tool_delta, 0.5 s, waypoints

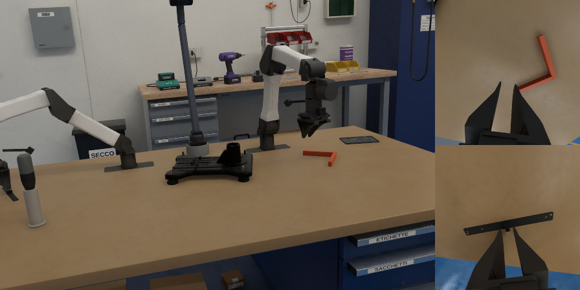R -770 458 1341, -2 100 -3, 62 -1 -78, 22. L 310 376 1479, 0 100 0, 90 0 45, 24. Camera 1251, -2 26 97, 100 6 0

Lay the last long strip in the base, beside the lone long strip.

R502501515500503500499 L500500500500500500500
